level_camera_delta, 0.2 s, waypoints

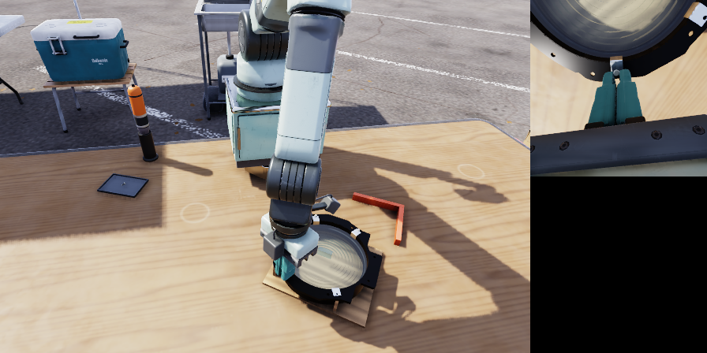R 49 517 371, 0 100 0, 66 0 -75, 6. Camera 591, 1 62 79, 100 -2 0

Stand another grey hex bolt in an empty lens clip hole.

R500502500500500500494
